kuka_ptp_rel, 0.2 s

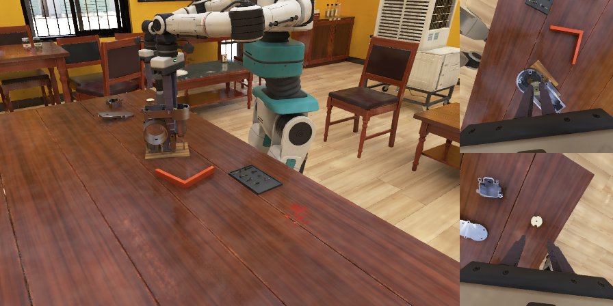R joints 74 57 -88 87 -98 78 81, 490 -360 98, 0 0 -100, -78 -63 0, 56. L joints 86 44 -92 100 -94 86 -160, 469 206 171, 0 0 -100, 60 80 0, 16. Torso joints 406. Base. Camera 567 1350 553, -23 -87 -44, -97 25 1

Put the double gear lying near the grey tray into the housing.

R: PTP_REL {A1 0.03, A2 0.03, A3 0.01, A4 0.06, A5 0.00, A6 0.03, A7 0.02}
L: PTP_REL {A1 -0.01, A2 0.42, A3 0.07, A4 0.36, A5 -0.13, A6 -0.29, A7 -1.39}
L: GRIP(6.8)
